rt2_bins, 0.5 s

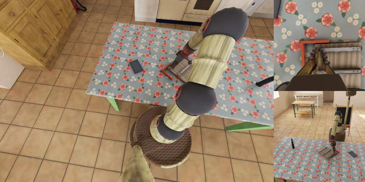R 505 -339 825, 17 10 -98, 40 -92 -2, 6. Base. Camera 33 168 1623, 38 -13 -91, -31 -95 0

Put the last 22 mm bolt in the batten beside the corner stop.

0 128 129 124 128 128 128 255 128 128 128
